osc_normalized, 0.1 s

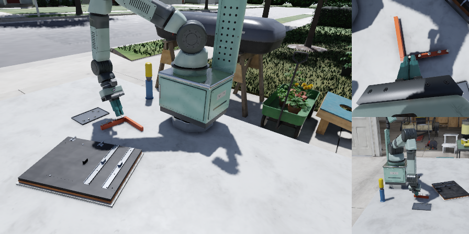R 218 -258 41, 6 50 -87, 99 -12 0, 6. Camera 778 489 527, -70 -53 -48, -61 79 3

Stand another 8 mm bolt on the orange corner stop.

[0.000, 0.000, 0.000, 0.000, 0.000, 0.000, 0.92]
